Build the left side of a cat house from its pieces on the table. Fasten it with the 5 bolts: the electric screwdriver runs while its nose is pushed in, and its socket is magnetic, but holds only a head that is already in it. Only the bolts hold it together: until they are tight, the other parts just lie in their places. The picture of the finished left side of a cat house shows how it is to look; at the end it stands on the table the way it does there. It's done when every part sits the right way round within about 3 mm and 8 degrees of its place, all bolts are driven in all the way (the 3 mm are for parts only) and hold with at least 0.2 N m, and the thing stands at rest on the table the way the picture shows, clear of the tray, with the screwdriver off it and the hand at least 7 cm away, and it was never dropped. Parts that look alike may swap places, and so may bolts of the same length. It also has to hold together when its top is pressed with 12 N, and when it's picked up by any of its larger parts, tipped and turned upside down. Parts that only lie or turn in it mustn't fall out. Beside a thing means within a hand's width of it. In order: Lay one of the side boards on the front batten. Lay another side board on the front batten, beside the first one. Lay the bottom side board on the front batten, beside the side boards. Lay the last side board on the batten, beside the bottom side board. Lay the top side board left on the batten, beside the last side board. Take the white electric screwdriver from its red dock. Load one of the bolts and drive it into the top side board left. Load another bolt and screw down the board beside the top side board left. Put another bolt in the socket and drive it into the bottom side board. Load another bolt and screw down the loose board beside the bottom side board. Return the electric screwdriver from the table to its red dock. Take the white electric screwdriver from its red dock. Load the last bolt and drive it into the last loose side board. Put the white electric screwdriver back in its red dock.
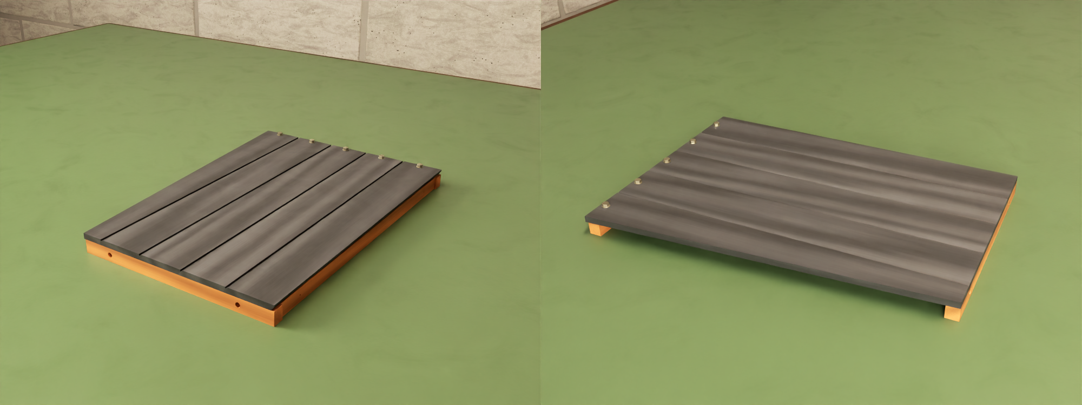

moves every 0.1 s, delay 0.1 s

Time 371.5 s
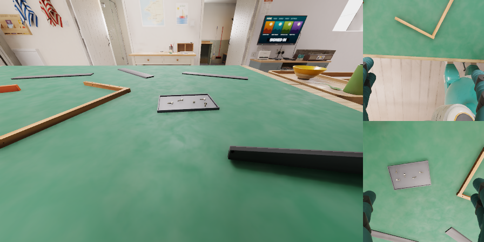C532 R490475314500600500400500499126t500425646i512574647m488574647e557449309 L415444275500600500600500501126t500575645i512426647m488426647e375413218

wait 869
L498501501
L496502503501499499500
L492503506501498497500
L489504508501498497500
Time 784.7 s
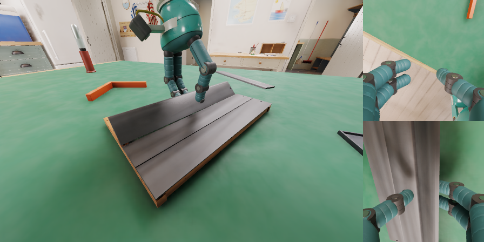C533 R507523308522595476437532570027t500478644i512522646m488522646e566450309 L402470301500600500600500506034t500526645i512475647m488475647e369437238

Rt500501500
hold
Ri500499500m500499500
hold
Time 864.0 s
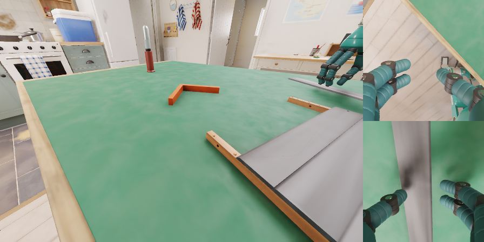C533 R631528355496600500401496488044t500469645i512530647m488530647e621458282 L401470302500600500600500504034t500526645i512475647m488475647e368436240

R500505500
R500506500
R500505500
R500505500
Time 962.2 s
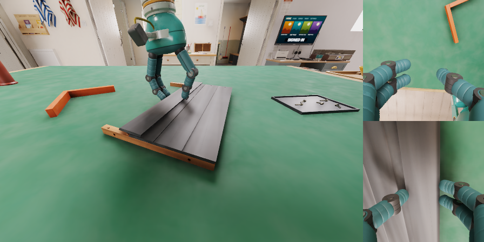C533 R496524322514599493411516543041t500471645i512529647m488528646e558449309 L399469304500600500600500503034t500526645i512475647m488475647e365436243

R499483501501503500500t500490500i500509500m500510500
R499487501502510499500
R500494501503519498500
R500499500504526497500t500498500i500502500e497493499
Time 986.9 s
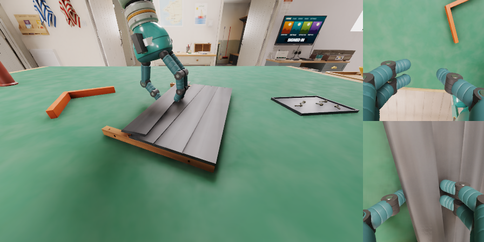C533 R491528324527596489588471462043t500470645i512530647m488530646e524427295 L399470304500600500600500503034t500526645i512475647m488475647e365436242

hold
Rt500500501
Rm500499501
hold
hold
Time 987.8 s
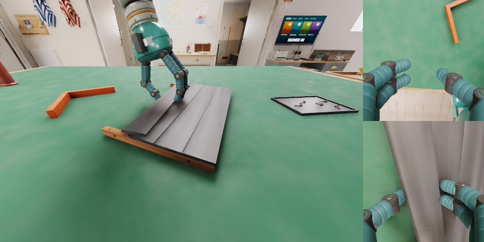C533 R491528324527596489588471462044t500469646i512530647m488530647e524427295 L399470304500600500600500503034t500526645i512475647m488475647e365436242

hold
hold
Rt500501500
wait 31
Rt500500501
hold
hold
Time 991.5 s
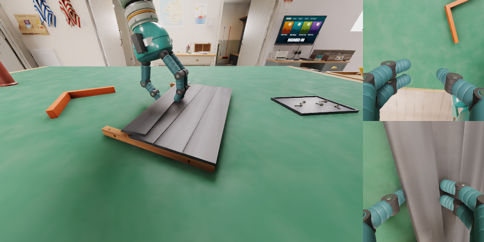C533 R491528324527596489588471462044t500469646i512530647m488529647e524427295 L399470304500600500600500503034t500526645i512475647m488475647e365436242

hold
hold
hold
Rt500501499
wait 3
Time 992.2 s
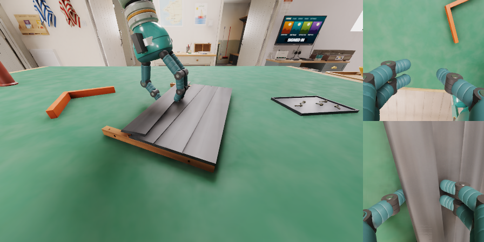C533 R491528324527596489588471462043t500470646i512530647m488529647e524427295 L399470304500600500600500503034t500526645i512475647m488475647e365436242

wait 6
Rt500500499
hold
hold
Rt500500501
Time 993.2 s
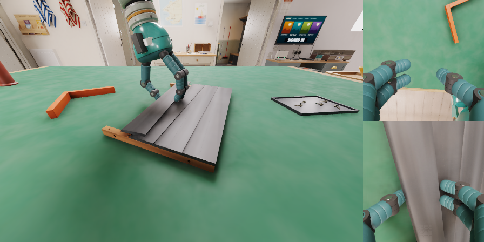C533 R491528324527596489588471462043t500469645i512530647m488529647e524427295 L399470304500600500600500503034t500526645i512475647m488475647e365436242

Rt500500501
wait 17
Rm500500499
hold
hold
Rm500500501
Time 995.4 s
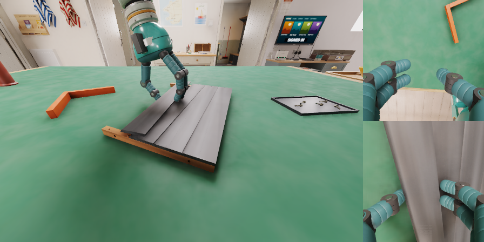C533 R491528324527596489588471462044t500469646i512530647m488530647e524427295 L399470304500600500600500503034t500526645i512475647m488475647e365436242

Rm500500501
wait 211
Rt500497500i500503500m500503500
R499499497501500502500t500491500i500509500m500509500
R498498494502499505500t500491500e503487495
R496498487502498504500t500492500
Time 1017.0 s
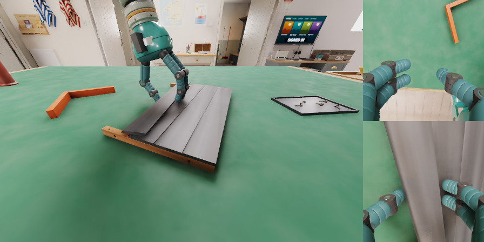C533 R491527322524597490589474462057t500462646i512536647m488536647e524424294 L399470304500600500600500503034t500526645i512475647m488475647e365436242

R494499481501497502500t500497500e494486489
R493500478500496501500
R493500478500495501500e490488487
R493500477500495501500
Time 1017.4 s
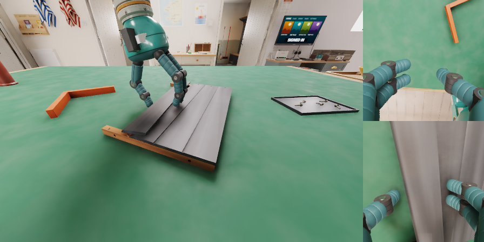C533 R488527314522597493592477467062t500459646i512539647m488539647e521419289 L399469304500600500600500503034t500526645i512475647m488475647e365436242

R493499477500496501500e489488486
R494499477500496501500
R494499477500496501500e490489485
R494499477500496501500
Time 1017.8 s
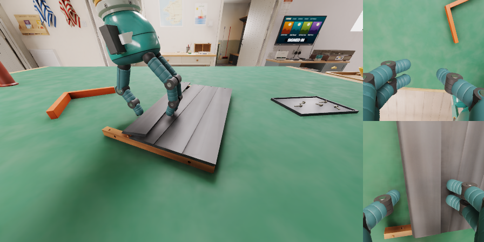C533 R485527303521598494594478473062t500459646i512539647m488539647e517414283 L399470304500600500600500503034t500526645i512475647m488475647e365436242

R494499479500496501500e491491485
R495501485500497501500
R496503492500499501500
R496502498500500501500
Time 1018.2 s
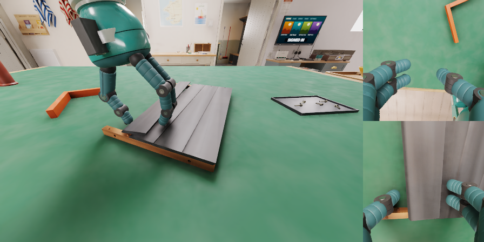C533 R483527297520598496595480477062t500459646i512539647m488539647e513412279 L399470304500600500600500503034t500526645i512475647m488475647e365436242

R496501501
R495500502
R495500502
R496500502
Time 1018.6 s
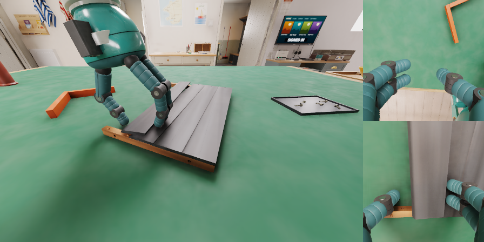C533 R481527297519598496595480477062t500459646i512539647m488539647e513413279 L399470304500600500600500503034t500526645i512475647m488475647e365436242

R496500502
R495500502
R495500502
R496500502
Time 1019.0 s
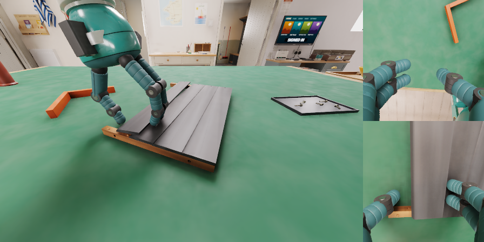C533 R479527298519598496595480477062t500459646i512539647m488539647e512414279 L399470304500600500600500503034t500526645i512475647m488475647e365436242

R496500502
R496500502
R496500502
R495500502
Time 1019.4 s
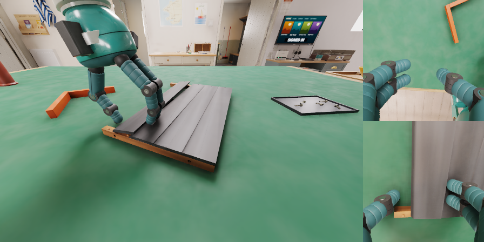C533 R477527299519598496595480477062t500459646i512539647m488539647e511415279 L399470304500600500600500503034t500526645i512475647m488475647e365436242

R495500502
hold
hold
hold
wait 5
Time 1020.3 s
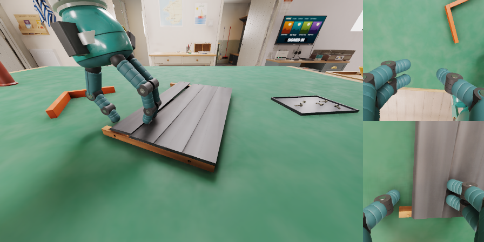C533 R476527300519598496595480477062t500459646i512539647m488539647e511416280 L399470304500600500600500503034t500526645i512475647m488475647e365436242

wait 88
R500496500
R500489500
R503485507t500505500i500495500m500495500
R510487518e518499514
R516492528499500498500t500505500i500495500m500495500e526507524
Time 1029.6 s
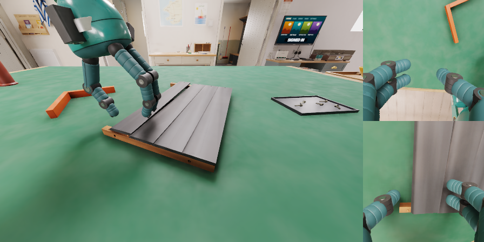C533 R477523302519598496595480477058t500462646i512537647m488537647e515414282 L399470304500600500600500503034t500526645i512475647m488475647e365436242

R520497535i500498500m500498500e528514529
R521499538500500498500t500508499i500494499m500494499e528518528
R522499540500500497500t500513497i500490498m500490498e527520526
R522499540t500514497i500489498m500489498
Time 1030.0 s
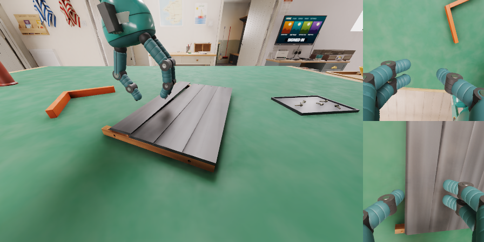C533 R486521317522597495595477477046t500468645i512532646m488531646e528421294 L399470304500600500600500503034t500526645i512475647m488475647e365436242

R522498541500500498500t500496501i500503501m500503501
R521499540500500497500
R520499539500500497500
R520500539500499498500e510523512
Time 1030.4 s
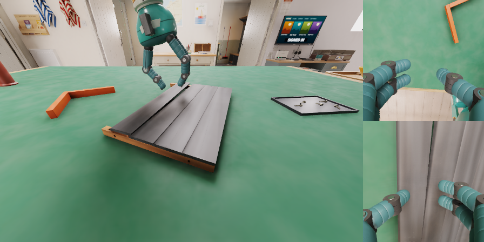C533 R495520334526596494594474477045t500469645i512531647m488531647e533429299 L399470304500600500600500503034t500526645i512475647m488475647e365436242

R521500540500499498500i500501500
R521499539499500498500
R520498538500500498500e500530508
R518501534500500497500 Le500497499
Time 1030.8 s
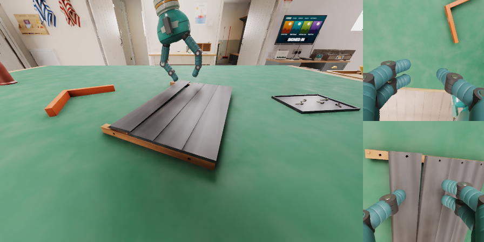C533 R505519351528596493593471479048t500467646i512532647m488532647e536440304 L400469303500600501600500504034t500526645i512475647m488475647e366438242

R516502530e491534504
R510503522501500499500
R506517508
R500514503
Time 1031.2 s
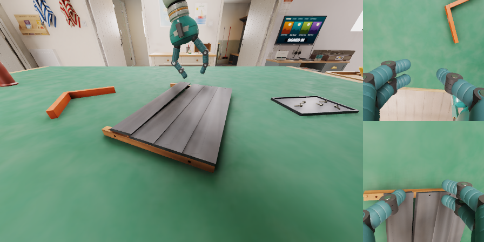C533 R511522362531595492592468478048t500467646i512532647m488532647e531454305 L399470304500600500600500503034t500526645i512475647m488475647e365435242

R499510500
R499506498
R500503498
R499501499
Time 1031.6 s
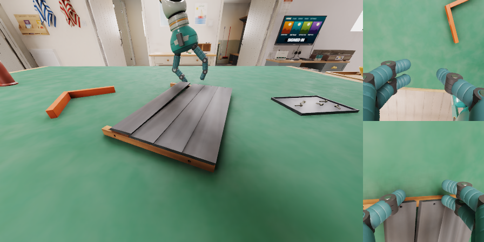C533 R511526362531595493592468478048t500467646i512532647m488532647e531454305 L399470304500600500600500503034t500526645i512475647m488475647e365435242

R499500498
R499500497
R499500497
hold
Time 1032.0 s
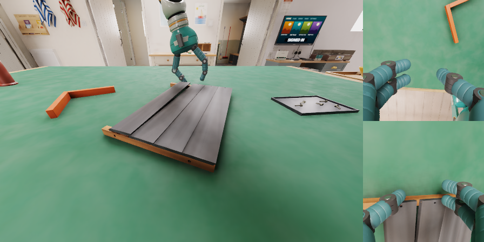C533 R510526361531595493592468478048t500467646i512532647m488532647e532453305 L399470304500600500600500503034t500526645i512475647m488475647e365435242

R500500499
hold
Rt500499500
hold
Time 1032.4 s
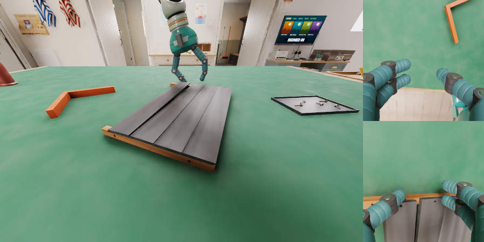C533 R510526361531595493592468478049t500467645i512532647m488532647e533452305 L399470304500600500600500503034t500526645i512475647m488475647e365435242

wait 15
Rt500499500
Rt500499499
hold
hold
Rt500499500
hold
Rt500499501
hold
hold
hold
hold
hold
hold
hold
hold
hold
Rt500500501
hold
hold
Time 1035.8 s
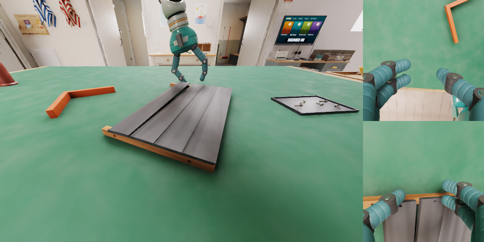C533 R510526361531595493592468478049t500467646i512532647m488532647e533452305 L399470304500600500600500503034t500526645i512475647m488475647e365435242

hold
hold
Rt500499500
Rt500499499
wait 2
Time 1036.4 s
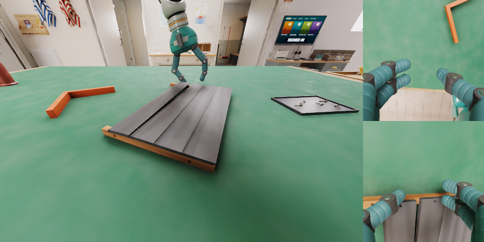C533 R510526361531595493592468478049t500466645i512532647m488532647e533452305 L399470304500600500600500503034t500526645i512475647m488475647e365435242

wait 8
Rt500500501
hold
hold
hold
hold
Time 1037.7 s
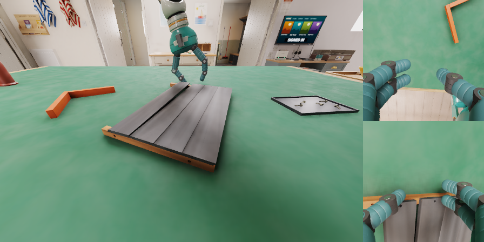C533 R510526361531595493592468478049t500467646i512532647m488532647e533452305 L399470304500600500600500503034t500526645i512475647m488475647e365435242

Rt500500499
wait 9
Rt500499501
hold
hold
hold
hold
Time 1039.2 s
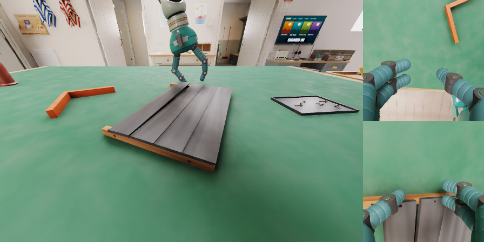C533 R510526361531595493592468478049t500467645i512532647m488532647e533452305 L399470304500600500600500503034t500526645i512475647m488475647e365435242

hold
hold
hold
Rt500499500
hold
hold
hold
hold
Rt500500499
hold
hold
hold
hold
hold
hold
Rt500499501
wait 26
Rt500500499
hold
hold
hold
Rt500500501
R499498502
R498495506
R494492504
R487490500
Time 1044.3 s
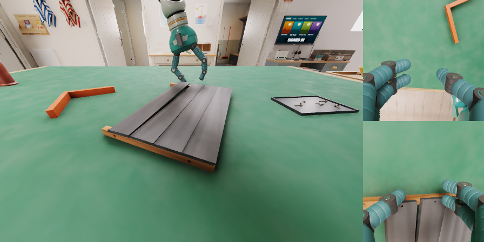C533 R509524362531595493592468478049t500467646i512532647m488532647e530455304 L399470304500600500600500503034t500526645i512475647m488475647e365435242

R482492493
R478497485
R479500482
R482502481
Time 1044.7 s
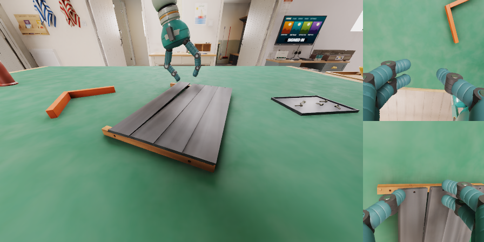C533 R501522358531595493592468478049t500467646i512532647m488532647e526453302 L399470304500600500600500503034t500526645i512475647m488475647e365435242

R486504483
R492506486
R497506490
R500505493
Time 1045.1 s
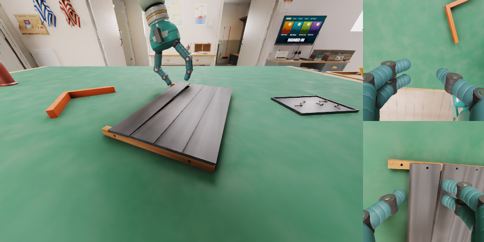C533 R496524351531595493592468478049t500467646i512532647m488532647e527449303 L399470304500600500600500503034t500526645i512475647m488475647e365435242

R502504495
R503502497
R504500499e501495500
R504500499 Le500500500
